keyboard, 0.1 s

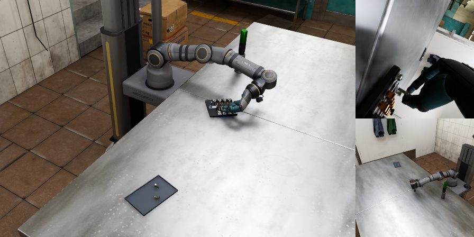R 207 911 1249, -89 44 13, -14 0 -99, 1, tips 13 28 105, 14 46 106, 6 37 60. Base. Camera 949, 1 61 79, 100 -1 0

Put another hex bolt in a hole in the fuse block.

> f3 x1
